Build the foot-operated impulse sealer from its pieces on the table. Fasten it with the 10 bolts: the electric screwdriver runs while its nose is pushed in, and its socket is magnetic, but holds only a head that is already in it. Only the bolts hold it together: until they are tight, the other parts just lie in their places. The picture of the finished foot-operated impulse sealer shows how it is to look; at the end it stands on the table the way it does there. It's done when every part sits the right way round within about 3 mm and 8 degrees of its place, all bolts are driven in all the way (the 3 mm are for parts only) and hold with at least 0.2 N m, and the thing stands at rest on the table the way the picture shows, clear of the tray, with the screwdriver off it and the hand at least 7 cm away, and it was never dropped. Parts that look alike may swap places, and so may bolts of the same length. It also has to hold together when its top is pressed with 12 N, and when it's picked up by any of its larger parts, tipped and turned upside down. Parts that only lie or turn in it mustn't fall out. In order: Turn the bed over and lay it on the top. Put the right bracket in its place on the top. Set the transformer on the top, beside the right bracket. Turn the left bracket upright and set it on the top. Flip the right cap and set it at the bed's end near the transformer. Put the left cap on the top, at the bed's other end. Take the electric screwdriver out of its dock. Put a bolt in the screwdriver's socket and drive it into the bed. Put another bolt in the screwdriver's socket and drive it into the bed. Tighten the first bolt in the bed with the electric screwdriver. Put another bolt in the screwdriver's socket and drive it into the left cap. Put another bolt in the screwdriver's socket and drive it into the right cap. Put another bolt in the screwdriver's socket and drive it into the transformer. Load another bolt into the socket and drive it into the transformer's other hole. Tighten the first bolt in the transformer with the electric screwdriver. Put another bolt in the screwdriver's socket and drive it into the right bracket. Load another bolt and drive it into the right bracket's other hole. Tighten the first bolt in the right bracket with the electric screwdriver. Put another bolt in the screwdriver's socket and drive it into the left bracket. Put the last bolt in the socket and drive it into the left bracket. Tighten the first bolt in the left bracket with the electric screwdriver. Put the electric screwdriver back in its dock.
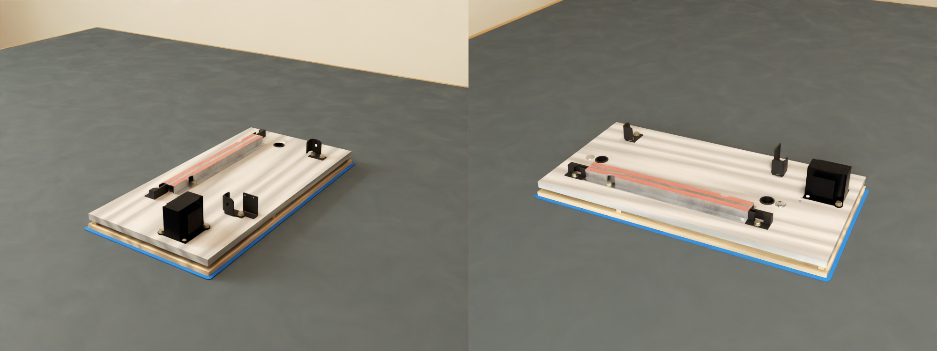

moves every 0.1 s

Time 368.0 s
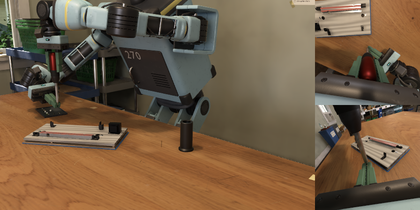C515 R403588560567536435430501428002e379573672 L403555560500600500409500541033e471509525

L500500500500481500500
L500500500500481500500
L500500500500481500500
L500500500500482500500
L500499500500482500500
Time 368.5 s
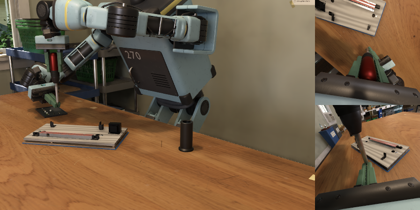C515 R403588560567535435430501428002e379573672 L403555560500600500400500507033e471509525

L500499500500481500500
L500499500500481500500
L500499500500481500500
L500499500500481501500
L500499501500481501500
